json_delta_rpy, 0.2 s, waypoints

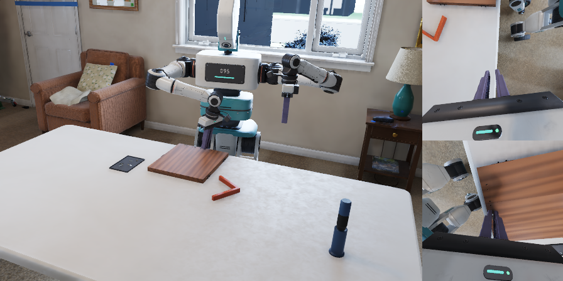R 334 -50 40, -11 -19 -98, 88 -47 0, 6. L 390 321 234, 0 0 -100, -100 0 0, 16. Base. Camera 2025 326 767, -91 -19 -37, -21 98 3

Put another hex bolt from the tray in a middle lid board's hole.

{"right": {"position": {"x": -0.5, "y": -0.2, "z": -2.4}, "rotation": {"roll": -4.2, "pitch": 2.2, "yaw": -0.1}, "grip": 0.00}, "left": {"position": {"x": 0.0, "y": -0.4, "z": 0.2}}, "base": {"forward": 0.0, "left": -0.1, "turn_left": 0.0}}
